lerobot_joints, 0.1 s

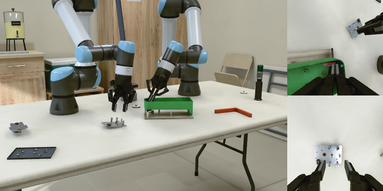R joints 8 -1 134 132 99 6, 415 -269 84, 1 -16 -99, -5 99 -16, 48. L joints 33 16 121 153 65 6, 379 -73 100, -3 -49 -87, -51 -74 43, 1. Camera 1699 -909 452, -84 50 -21, 51 86 0
{"right_j1.pos": 8.5, "right_j2.pos": -1.5, "right_j3.pos": 134.0, "right_j4.pos": 131.6, "right_j5.pos": 98.8, "right_j6.pos": 5.6, "right_grip.pos": 56, "left_j1.pos": 33.3, "left_j2.pos": 16.1, "left_j3.pos": 121.3, "left_j4.pos": 152.8, "left_j5.pos": 64.6, "left_j6.pos": 5.7, "left_grip.pos": 1}

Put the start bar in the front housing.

{"right_j1.pos": 8.5, "right_j2.pos": -1.4, "right_j3.pos": 134.0, "right_j4.pos": 131.6, "right_j5.pos": 98.8, "right_j6.pos": 5.6, "right_grip.pos": 56, "left_j1.pos": 33.2, "left_j2.pos": 17.5, "left_j3.pos": 122.4, "left_j4.pos": 156.3, "left_j5.pos": 64.2, "left_j6.pos": 5.9, "left_grip.pos": 0}
